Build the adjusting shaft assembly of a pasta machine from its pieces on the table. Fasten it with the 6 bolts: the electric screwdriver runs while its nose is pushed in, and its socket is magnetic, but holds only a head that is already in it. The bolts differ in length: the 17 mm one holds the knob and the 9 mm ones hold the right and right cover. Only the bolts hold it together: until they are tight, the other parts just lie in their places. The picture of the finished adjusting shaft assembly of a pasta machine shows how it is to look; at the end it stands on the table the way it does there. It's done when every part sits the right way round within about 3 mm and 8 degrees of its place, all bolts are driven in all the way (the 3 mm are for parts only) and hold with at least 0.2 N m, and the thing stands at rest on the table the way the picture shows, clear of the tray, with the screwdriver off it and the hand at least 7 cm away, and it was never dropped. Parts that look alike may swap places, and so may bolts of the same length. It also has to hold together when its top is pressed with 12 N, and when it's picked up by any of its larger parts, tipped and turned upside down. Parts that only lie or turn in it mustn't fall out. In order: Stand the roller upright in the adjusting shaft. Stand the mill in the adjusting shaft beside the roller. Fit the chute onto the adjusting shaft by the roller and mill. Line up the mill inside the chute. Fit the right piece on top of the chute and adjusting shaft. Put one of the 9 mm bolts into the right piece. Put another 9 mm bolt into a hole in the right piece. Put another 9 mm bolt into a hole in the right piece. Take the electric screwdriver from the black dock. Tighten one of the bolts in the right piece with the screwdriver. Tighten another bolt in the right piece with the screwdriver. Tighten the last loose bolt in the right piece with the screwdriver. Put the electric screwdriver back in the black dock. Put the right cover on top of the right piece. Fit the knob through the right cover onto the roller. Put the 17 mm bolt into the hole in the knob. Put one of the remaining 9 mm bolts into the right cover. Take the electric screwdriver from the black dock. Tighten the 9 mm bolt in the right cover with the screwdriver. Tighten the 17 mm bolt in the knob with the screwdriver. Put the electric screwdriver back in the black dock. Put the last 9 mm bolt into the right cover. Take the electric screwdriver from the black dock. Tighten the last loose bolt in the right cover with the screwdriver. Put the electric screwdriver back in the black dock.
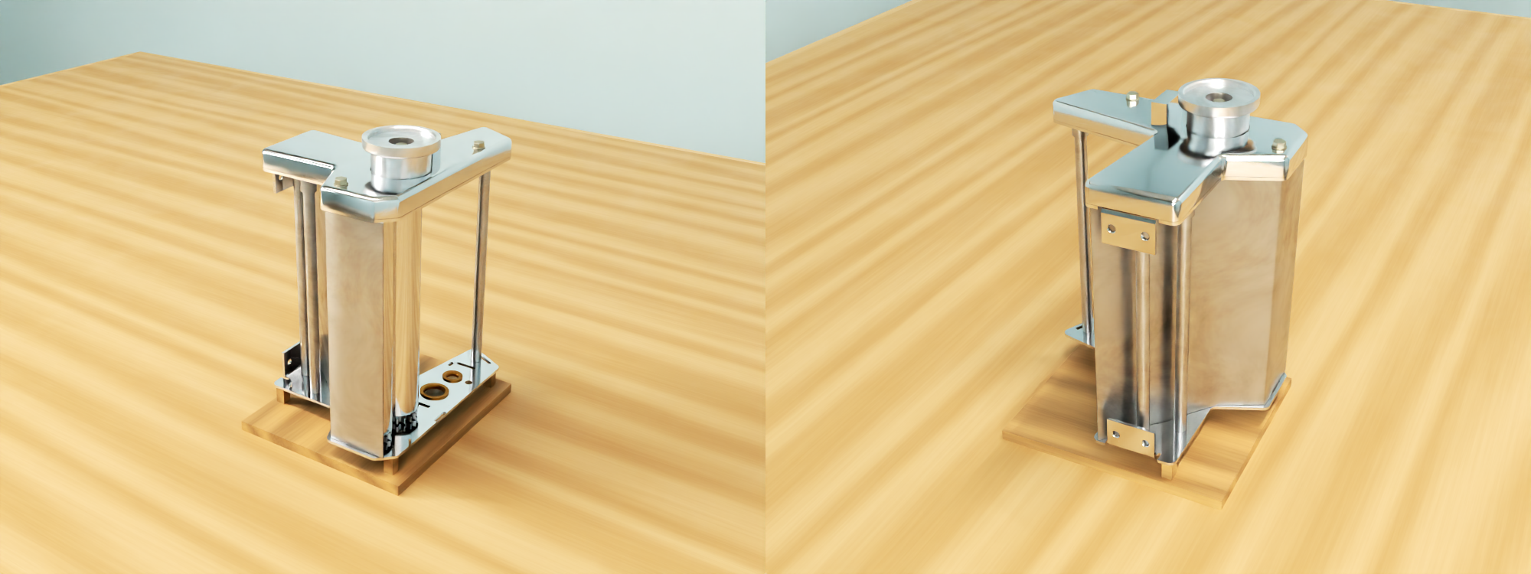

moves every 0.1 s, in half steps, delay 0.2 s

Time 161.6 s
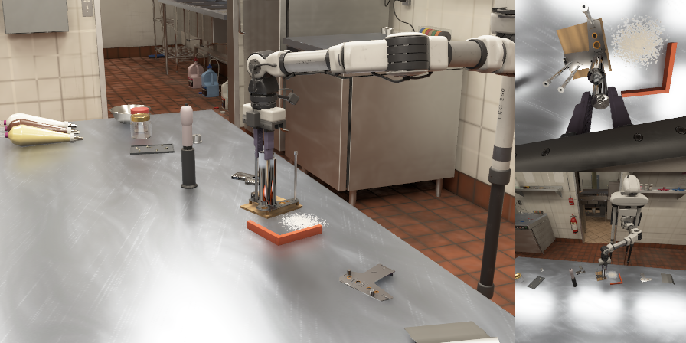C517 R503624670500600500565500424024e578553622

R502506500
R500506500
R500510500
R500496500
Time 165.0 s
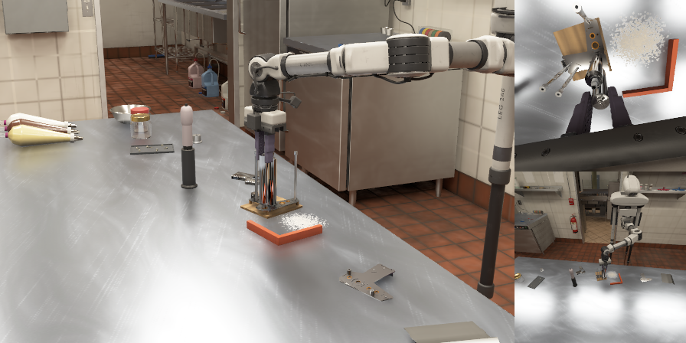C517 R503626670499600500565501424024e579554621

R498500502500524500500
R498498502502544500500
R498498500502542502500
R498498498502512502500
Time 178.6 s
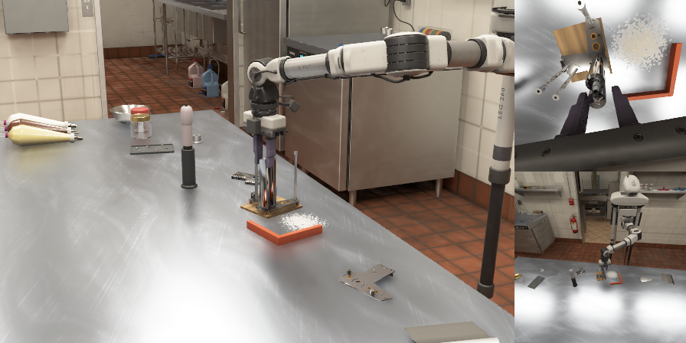C517 R503628670500600500565500424034e578553622

R538458443502494506500
R552478424504492508503
R557490418504490510500
R557494416504488510500
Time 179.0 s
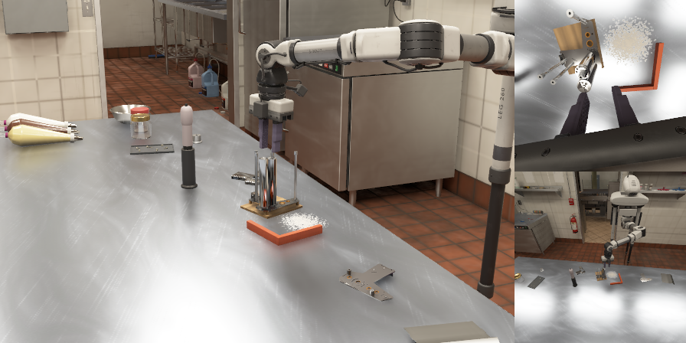C517 R508617663496600501568504426034e585545613

R557498416504488512500
R557500414506488512494
R557502414506488512500
R557500414506486514500
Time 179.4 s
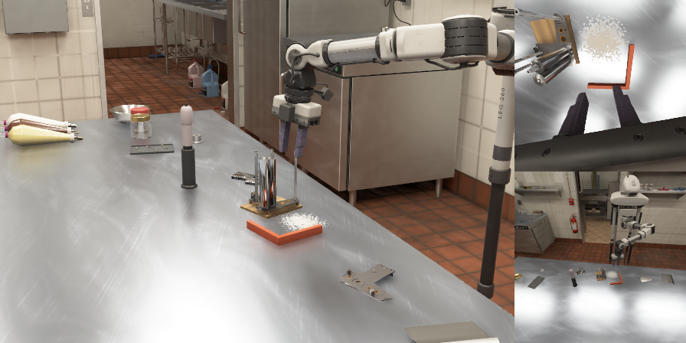C517 R520615645487599504573512432037e604542597

R559500418506486514504
R559498418506486514500
R559498416506484514500
R559498414507484516500
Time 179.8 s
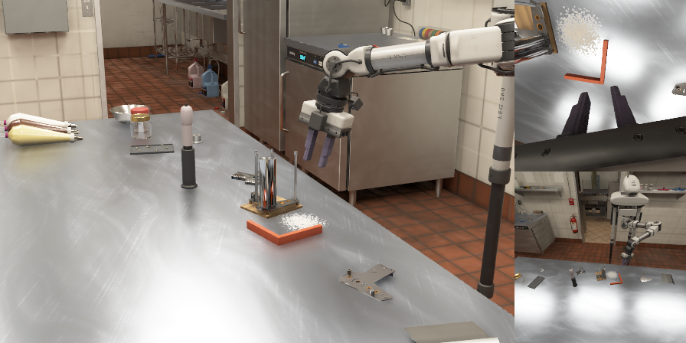C517 R533615627476597507577523441031e627542585

R557500416507484516500
R557502416507484516497
R557500416507484516500
R557498416507484518506
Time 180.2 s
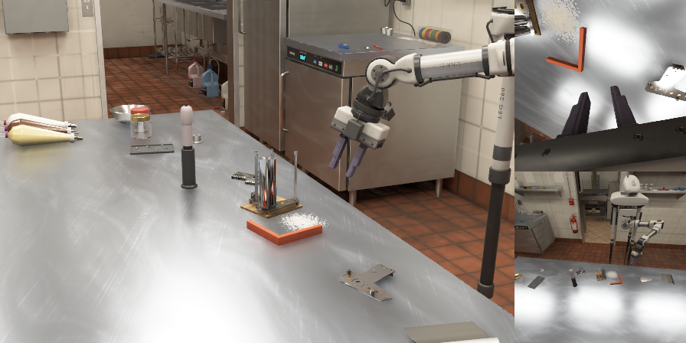C517 R546615609464593508580535452031e652545580

R555498414507482518500
R555500414507482516500
R557500414507484516500
R557500414507484518500
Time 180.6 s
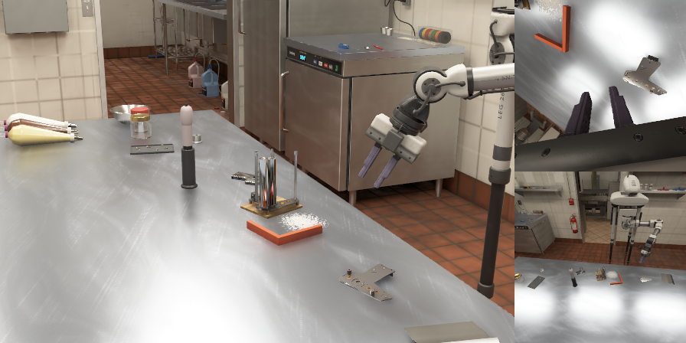C517 R558614590452587507580547464027e676551582

R557498414507482518500
R557498414507482516497
R555498414507484516500
R555498414507484516500
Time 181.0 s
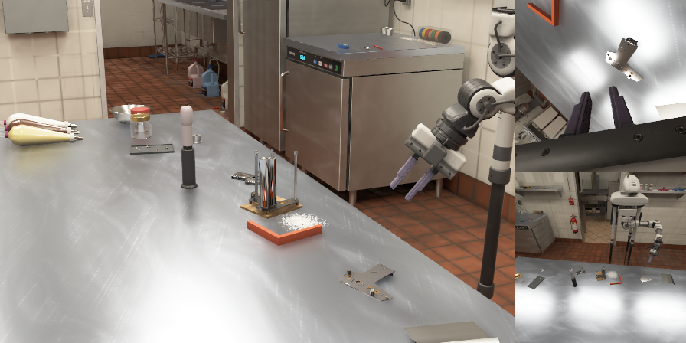C517 R570614572440580504577559476027e694560588

R557498416507484516500
R559498416507486516500
R559500416507486516500
R559500414504486514500
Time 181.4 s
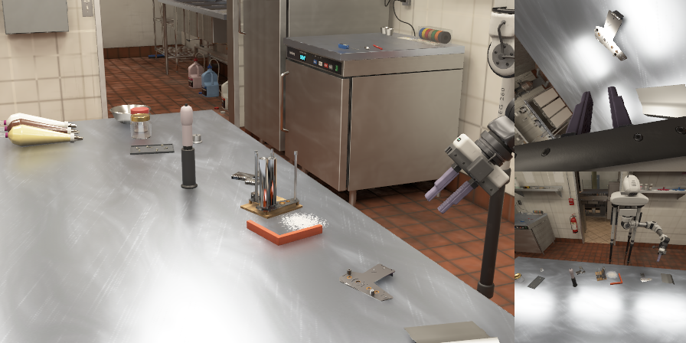C517 R583614553431572500572569489024e704569594

R559500416504486514500
R557506418504486514497
R555520418504486512507
R549538422504488512500
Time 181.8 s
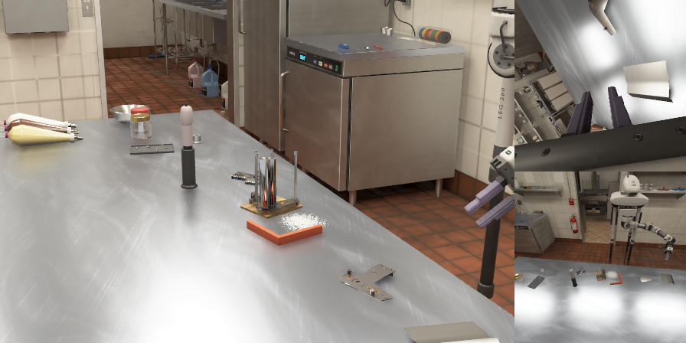C517 R596614535423564496564577499024e708577598

R540562437504488510500
R532580451504490510500
R523584465502490508500
R517576475502492506500
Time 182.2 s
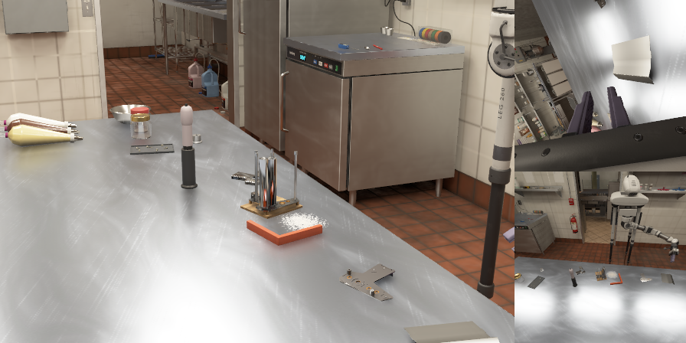C517 R607622519418557491557582507021e705586599

R511558484502494504500
R508538490
R502518494
hold
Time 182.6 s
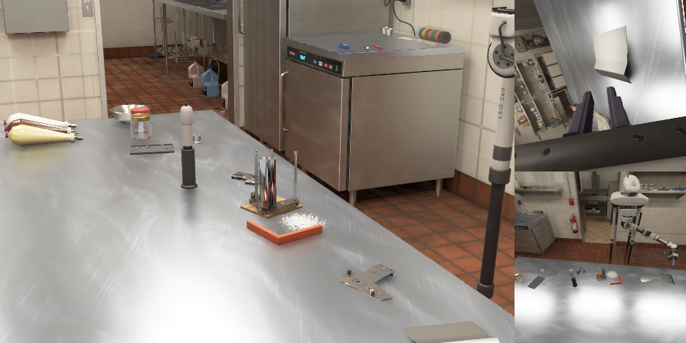C517 R611637513416553488552585512021e700596600

R500500500
hold
hold
hold
hold
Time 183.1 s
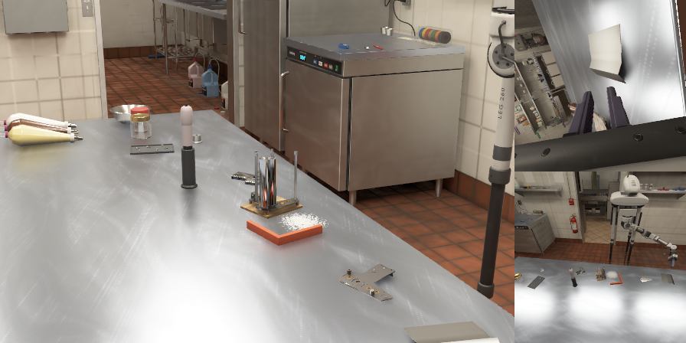C517 R611640512416553487552585512021e700597600

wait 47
R498502500
R492514498
R484528497
R478538497
R472542497
R472544495
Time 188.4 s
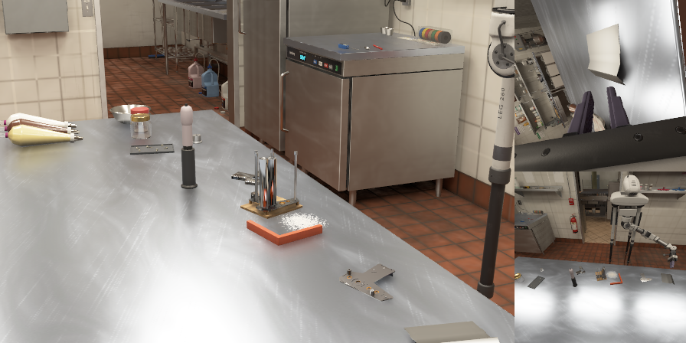C517 R609643512416553488552585512021e698599600

R472544495500502500500
R478540495
R482532497
R490518498
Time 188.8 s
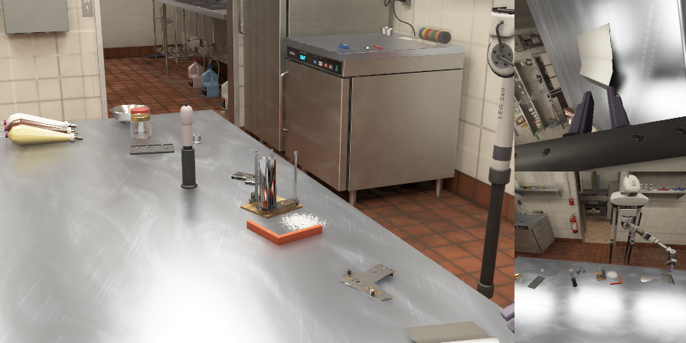C517 R603652511416553488552585512021e690602598

hold
hold
hold
hold
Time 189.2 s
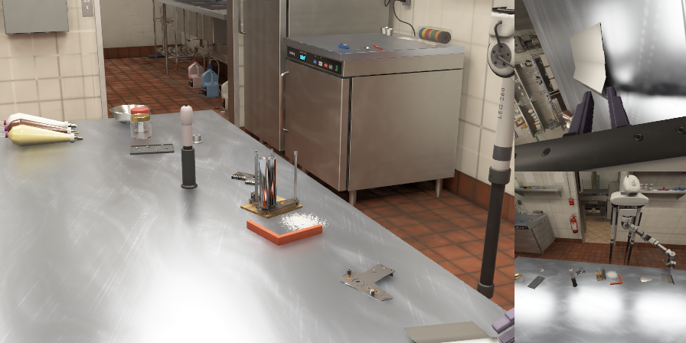C517 R601656511416553489552585512021e687604597

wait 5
R500502498
R502504498
R502506500
R502506502
R500506502
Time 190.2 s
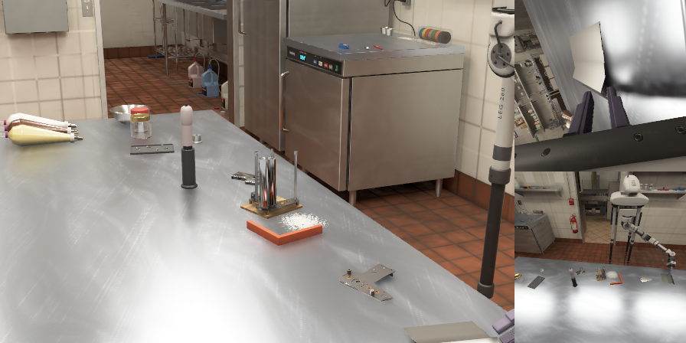C517 R601657510416553488552585512021e686604597

R500506500
R500508500
R500500500
R498498500
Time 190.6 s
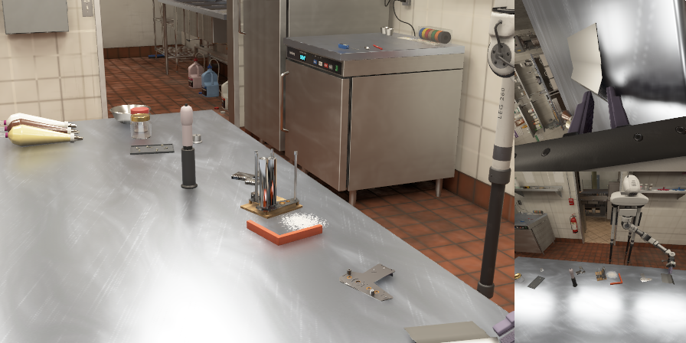C517 R601658511416553488552585512020e686605597

hold
hold
hold
hold
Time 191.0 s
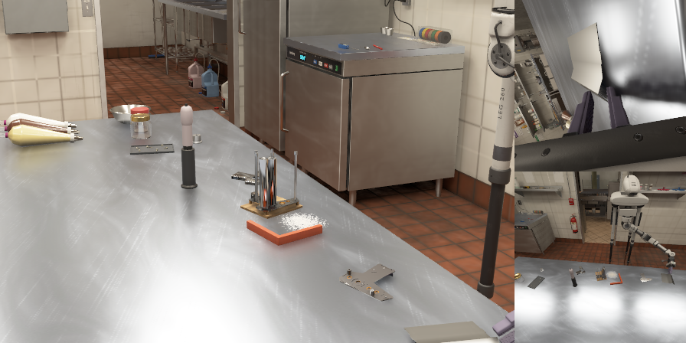C517 R601658511416553488552585512021e687605597

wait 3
R500498500
R498498500
R496500498500500498500
R494502498
R492502498
R492502500
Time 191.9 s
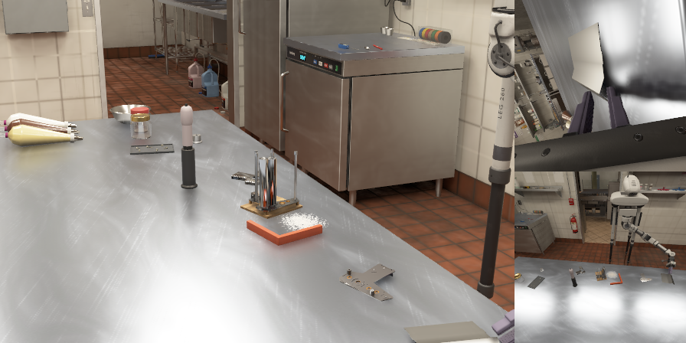C517 R601657510416553488552584512021e686604597

R492502500
R492502498
R492502498
R492502498
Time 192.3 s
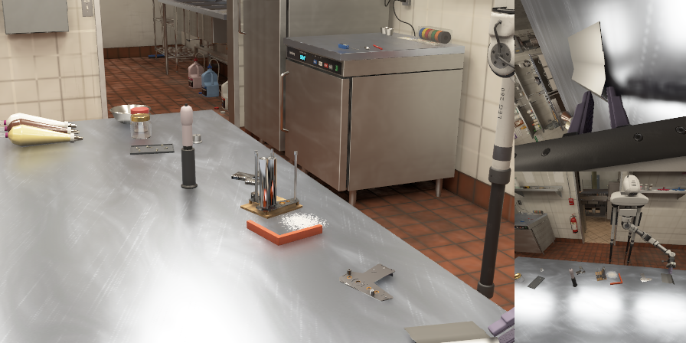C517 R599658510416554488553584512021e685604597

R492504500
R492504500
hold
hold
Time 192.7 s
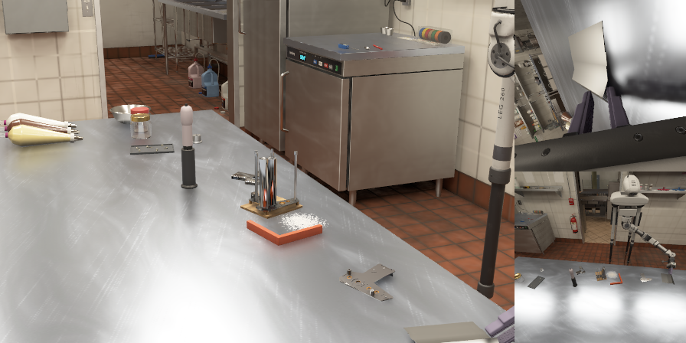C517 R598658510416554488553584512020e684604596

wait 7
R498502500500500500503
R496488500500500502503
R494472500500498502495
R490454498
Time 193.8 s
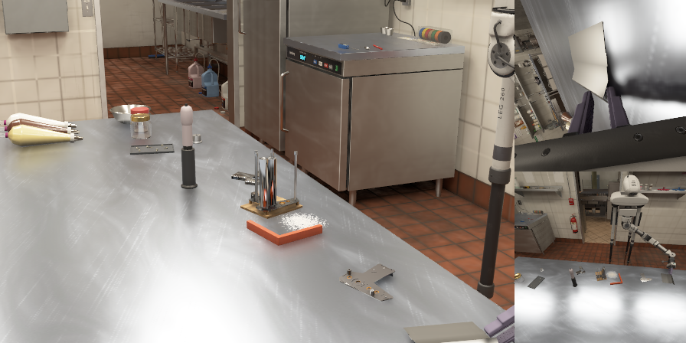C517 R597658510417554488553584512021e684604596

R486448496500498500489
R480452497
R476456497500498500495
R472462497500498492500
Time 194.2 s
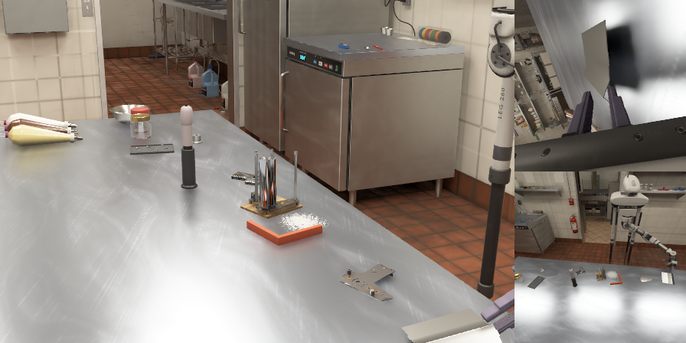C517 R595650510416553487552585512015e687601595

R470466495501500482500
R470472497505500474500
R470476497507500468500
R470478495505500466500
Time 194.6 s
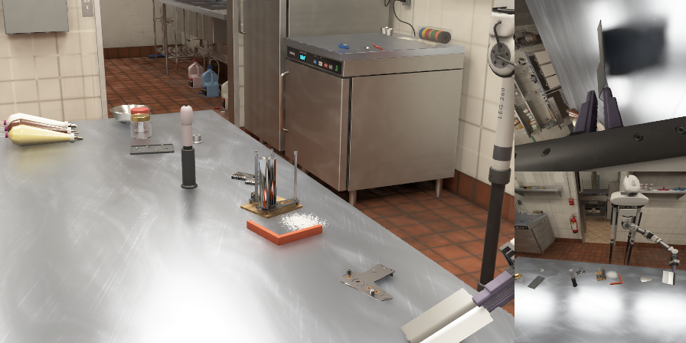C517 R589641509420559487557581513010e686593591

R470480493505500466500
R470482493505500466500
R468484493505500466500
R466488495505500466500
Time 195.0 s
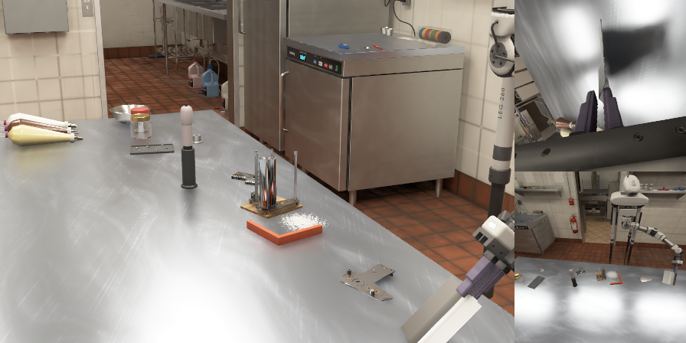C517 R583636508437577490575564516010e676577583

R466492495505500466500
R468496497505500468500
R474496497503500474500
R484498499502500486500
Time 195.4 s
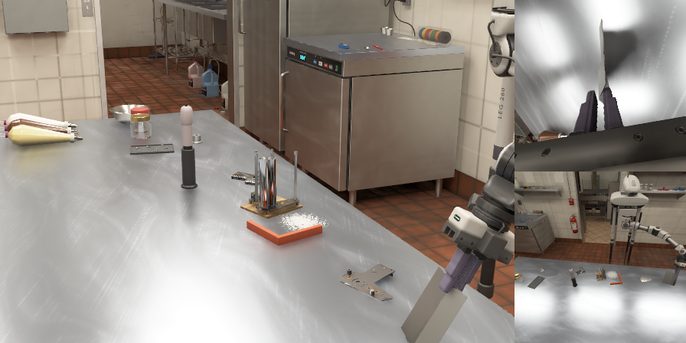C517 R576634507458591493589542518010e658567579

hold
hold
R500500500500500500490
hold
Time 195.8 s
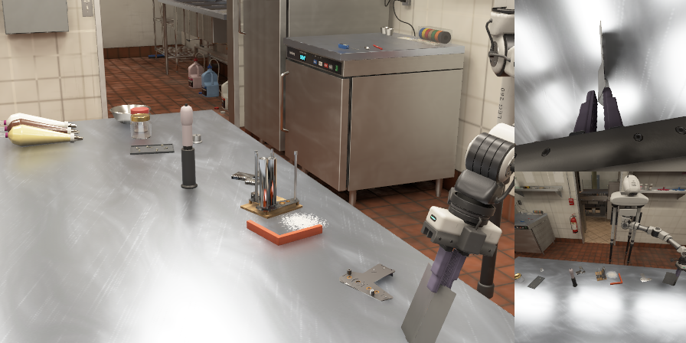C517 R572633506469595495593531519010e646564579

hold
hold
hold
hold
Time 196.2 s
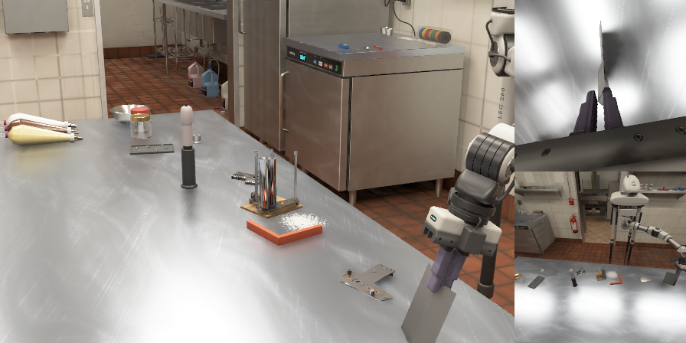C517 R572633506469595495593531519010e646564579

hold
hold
hold
hold
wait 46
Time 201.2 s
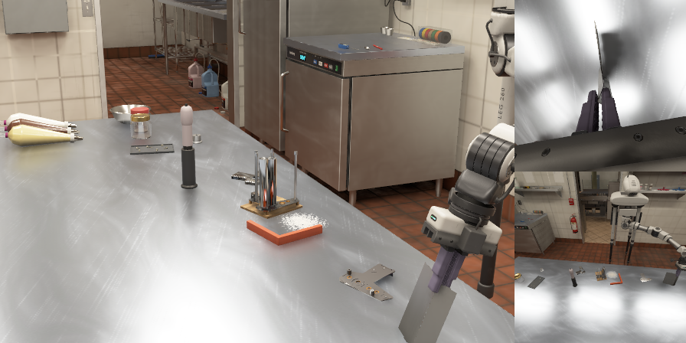C517 R572633506469595495593532519006e646564579

hold
R500496500
R500480500
R500462502496506498500
R506446506484524497500
R512440512474540493500
R515444516470548493500
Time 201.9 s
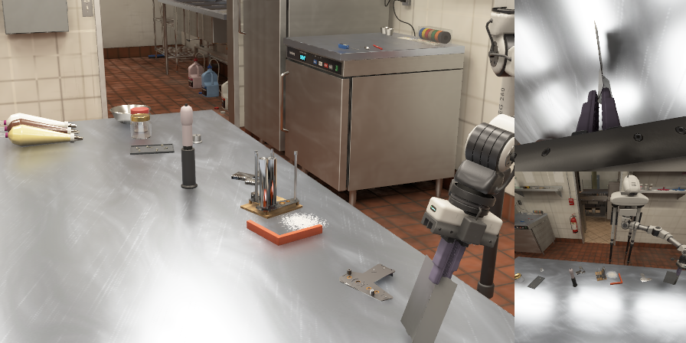C517 R572628507470595493594531514006e647562579

R515454522468552491500
R519466525468554491500
R521476527468556491500
R523486529468556491500
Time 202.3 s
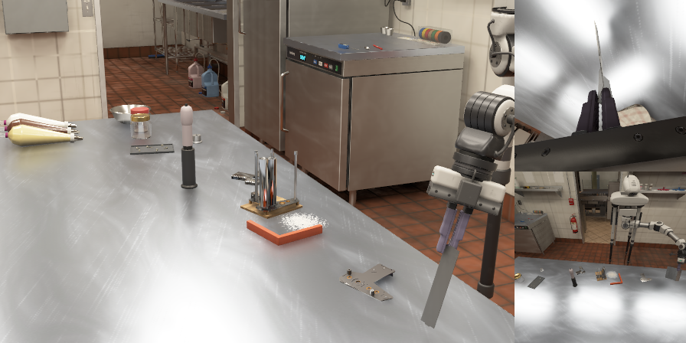C517 R575617510472594481594523473006e659552579

R523494529468554491500
R521504527468554491500
R517512523468554491500
R513518522468554491500
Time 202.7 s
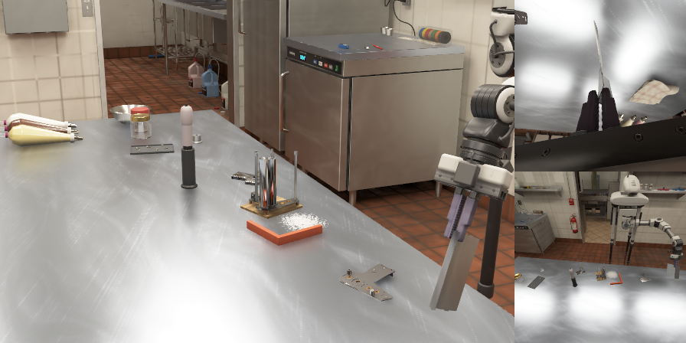C517 R580614516468590470575505434006e673547582

R511522520466552493500
R509528516464552493500
R506530514464552493500
R506534512462550493500
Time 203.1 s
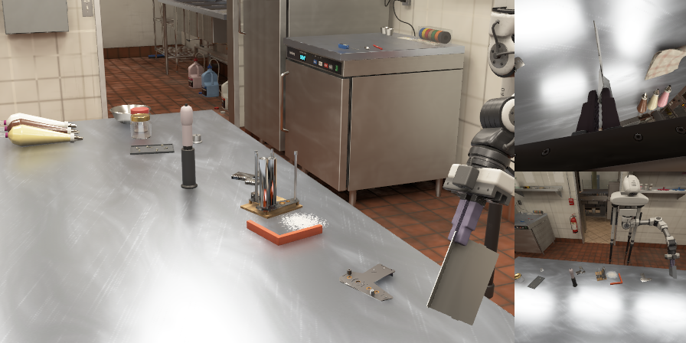C517 R583619521460583462543480412006e683548584

R506534510460548495500
R504536512458548495500
R502538512458548493500
R502540512456546495500
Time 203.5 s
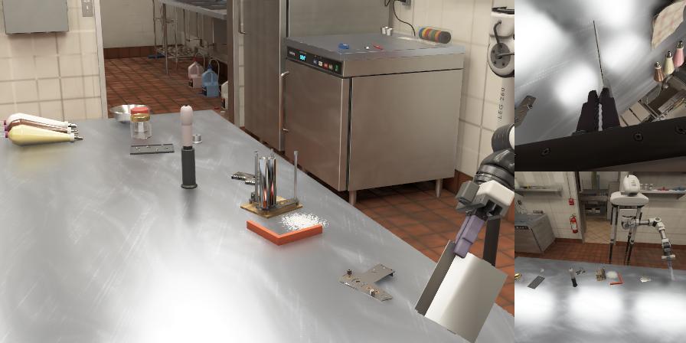C517 R584626523448573456507452412006e690552587

R504542512454542496500
R504544512456538497500
R502544510464532497500
R502540506478518499500e517572519
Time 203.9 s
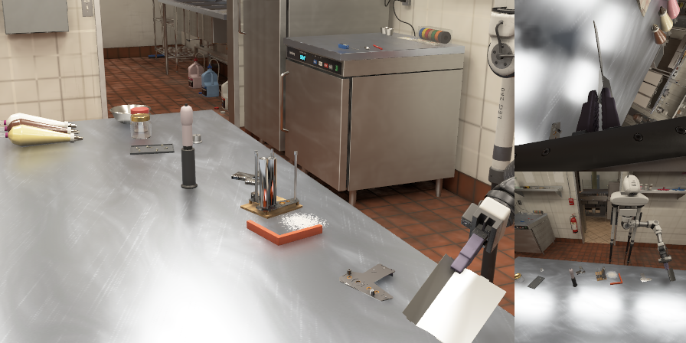C517 R585635526435560453479426436006e697562589

R502530502490506500500
R502516500496502500500
hold
hold
